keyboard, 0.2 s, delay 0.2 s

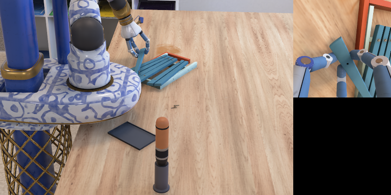R -30 859 1968, 36 93 -1, 41 -17 -89, 23, tips 0 -17 145, 21 12 147, -15 7 146. Base. Camera 903, 0 48 88, 100 0 0

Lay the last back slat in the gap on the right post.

> a1 r1 w1 x15
